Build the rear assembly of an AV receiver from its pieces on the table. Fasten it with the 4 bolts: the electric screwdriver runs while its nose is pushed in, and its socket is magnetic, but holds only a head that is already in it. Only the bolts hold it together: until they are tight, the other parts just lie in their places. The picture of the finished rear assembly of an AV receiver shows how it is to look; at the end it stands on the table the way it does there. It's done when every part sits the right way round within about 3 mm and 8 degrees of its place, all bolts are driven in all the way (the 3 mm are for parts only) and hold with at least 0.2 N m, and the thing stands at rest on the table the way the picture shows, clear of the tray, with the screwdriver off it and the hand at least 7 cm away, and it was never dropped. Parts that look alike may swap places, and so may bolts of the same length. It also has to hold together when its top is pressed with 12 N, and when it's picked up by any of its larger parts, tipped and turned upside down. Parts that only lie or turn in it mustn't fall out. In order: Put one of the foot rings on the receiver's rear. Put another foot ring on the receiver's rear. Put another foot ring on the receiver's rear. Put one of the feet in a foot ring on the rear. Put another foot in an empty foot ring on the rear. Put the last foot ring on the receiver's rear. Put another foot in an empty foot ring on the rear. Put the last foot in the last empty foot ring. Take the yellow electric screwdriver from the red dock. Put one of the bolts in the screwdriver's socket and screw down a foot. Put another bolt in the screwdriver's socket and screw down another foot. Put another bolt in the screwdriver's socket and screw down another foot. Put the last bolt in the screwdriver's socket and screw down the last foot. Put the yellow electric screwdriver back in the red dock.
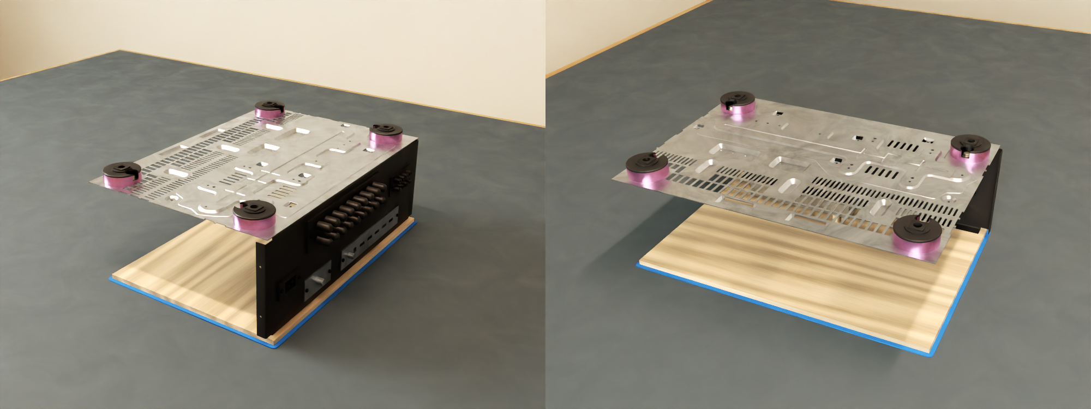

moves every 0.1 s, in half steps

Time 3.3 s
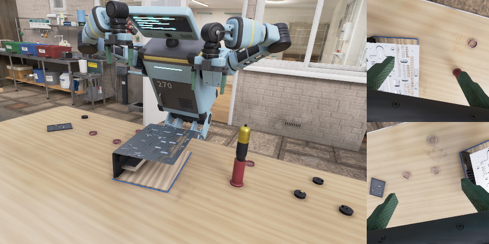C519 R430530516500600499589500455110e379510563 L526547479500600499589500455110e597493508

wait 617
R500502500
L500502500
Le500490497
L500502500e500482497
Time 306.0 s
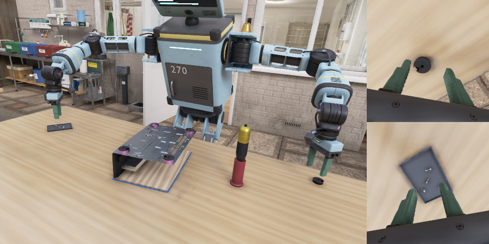C519 R345602531500600500524500403040e374514596 L627605435500600500482500598058e644515501

L532508490499514499500
L517504492499508499500
L506500497
L500500500
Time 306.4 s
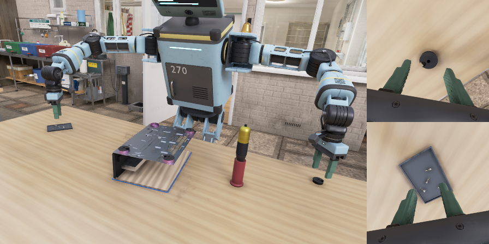C519 R345602531500600500524500403040e374514596 L630606434501600500487500599058e643515500

hold
hold
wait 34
L500506500
L499522501
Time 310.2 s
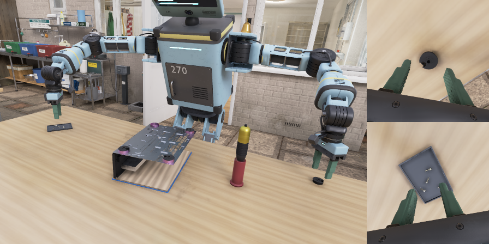C519 R345602531500600500524500403040e374514596 L630607434501600499487501599058e643515500

L499534501
L500532500
L500524500
L500518500
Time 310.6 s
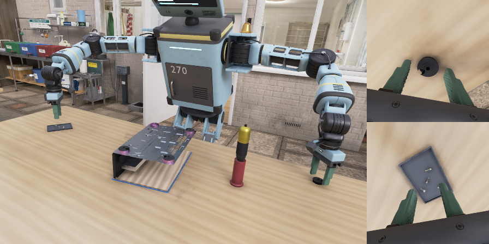C519 R345602531500600500524500403040e374514596 L630613434501600500487500599058e641515497

L500512500
L500506500
L500502500
hold
L500500500500500500460
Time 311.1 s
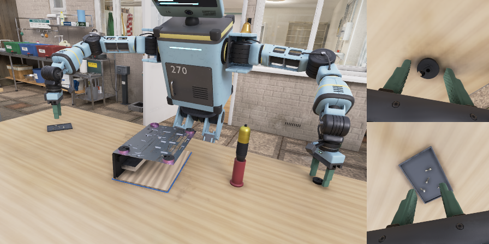C519 R345602531500600500524500403040e374514596 L630615434501600500487501599058e641515496

L500500500500500500460
L500500500500500500460
L500500500500500500462
hold
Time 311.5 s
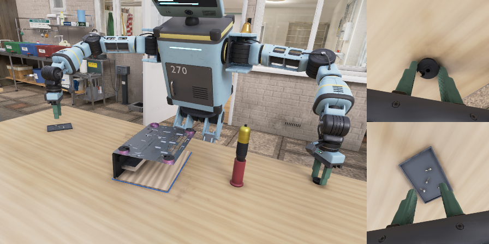C519 R345602531500600500524500403040e374514596 L630615434501600500487501599036e641515496

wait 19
L500498500
L499484501
L493468504
L477458510501498499500
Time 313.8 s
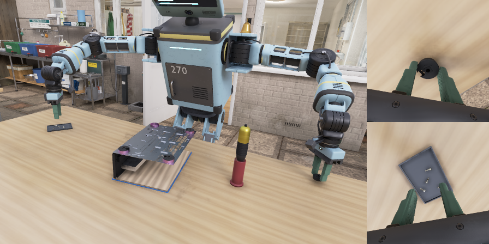C519 R345602531500600500524500403040e374514596 L629610435501600500487501599036e642515498

L458454517501496499500
L438454525501494499500
L422458534503494497500
L412462538503494497500
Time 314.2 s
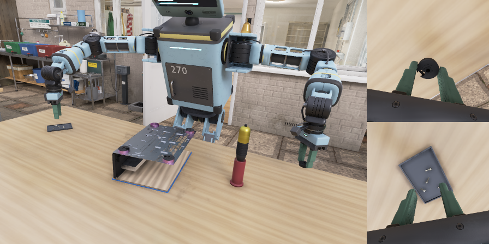C519 R345602531500600500524500403040e374514596 L614600441503600500483500599036e645514503

L409466538503494497500
L408470539503494497500
L408472539503494497500
L407474540503494497500
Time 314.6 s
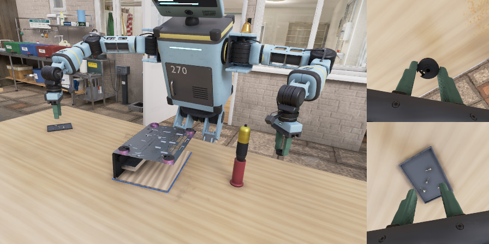C519 R345602531500600500524500403040e374514596 L594594449505600502478499598036e644514500

L407476540503494497500
L407476538502494496500
L407478538502494496500e465490445
L405478539501492499500
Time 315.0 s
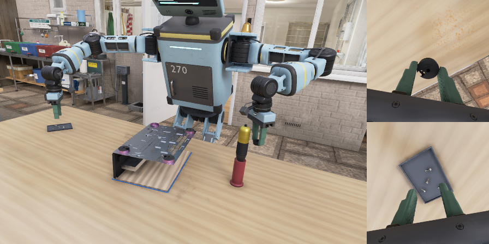C519 R345601531500600500524500403040e374514595 L574588458508600502474500596036e637513491

L405476536501492499500
L405482536503494497500e439492431
Re500506506 L404478532502494496500
L401478526502494496500
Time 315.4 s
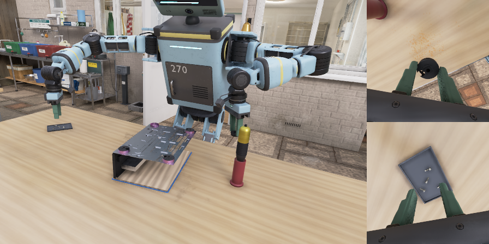C519 R345602531500600500524500403040e374514595 L553584466510599504469499595036e624511476

L400480522501494499500e410488433
L400478522501494499500
L401478523502494496500
L400476525502494496500
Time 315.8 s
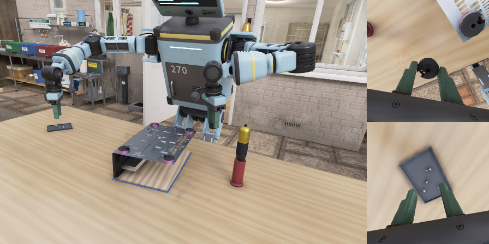C519 R345601531500600500524500403040e374515596 L531579471512599505464499593036e603508463

L401478526501494499500
L403480528501494499500e395486472
L403482528500494497500
L400482527500494497500
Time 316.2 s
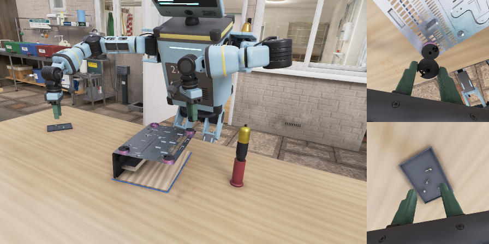C519 R345602532500600500524500403040e374515596 L510575477514599506460500592036e579506457

L400484527500494497500
L401490526502494496500
L401494526501494499500
L404500526501494499500e400500519
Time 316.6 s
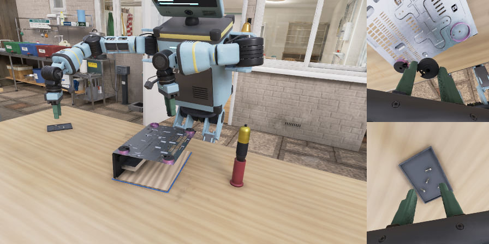C519 R345602531500600500524500403040e374515596 L488573483517598508456500590036e555506457

L410506526500494497500
L424518521499494499500
L446530515500496500500
L469528507500498500500
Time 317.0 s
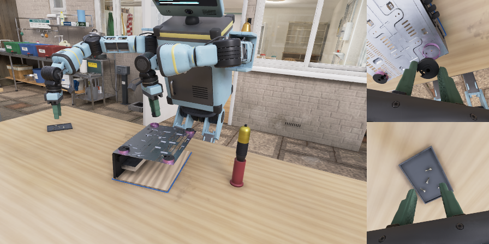C519 R345602532500600500524500403040e374514596 L473577488518598509452501588036e538508462

L487528504500498500500
hold
L500506500
hold
hold
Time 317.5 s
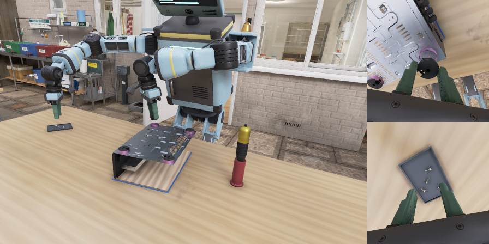C519 R345602531500600500524500403040e374514596 L472580488518598509452501588036e536511463

hold
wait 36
L501508499501500499500
L503516500
L503520500
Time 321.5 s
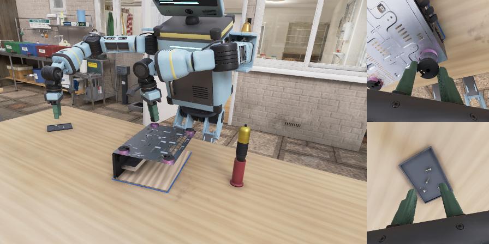C519 R345602531500600500524500403040e374514596 L473582488519598510452500588036e536512463

L501516499
L501512499
L499510499
L499510499
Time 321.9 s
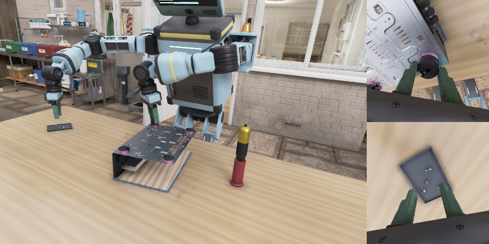C519 R345602531500600500524500403040e374514596 L473585488519598510452500588036e536513463

L499506499
L499504499
L497502500
L497502500495500507500
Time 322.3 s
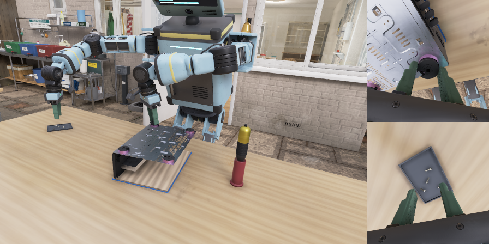C519 R345602531500600500524500403040e374514596 L472586487518598509452501588036e536514464

L497502500492500512500
L501504499490500515500
L503504500491500517500
L500502500491500517500
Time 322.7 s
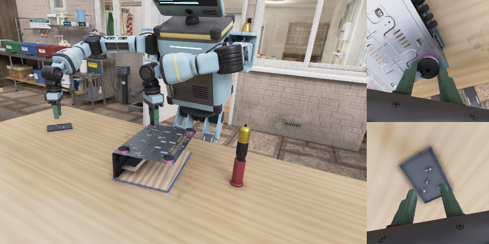C519 R345602531500600500524500403040e374514596 L472586487506600502452501588036e540513462

L500500500492500515500
L501502501495500510500
L501504501
hold
